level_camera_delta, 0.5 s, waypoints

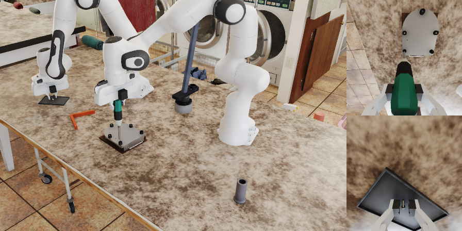R -686 905 1743, 0 100 0, 81 0 58, 14. L -224 682 1250, -2 100 1, 69 0 72, 33. Camera 924, 1 51 86, 100 -2 0

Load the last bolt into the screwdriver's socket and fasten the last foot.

R499502499500500500500 L500499500500500500467
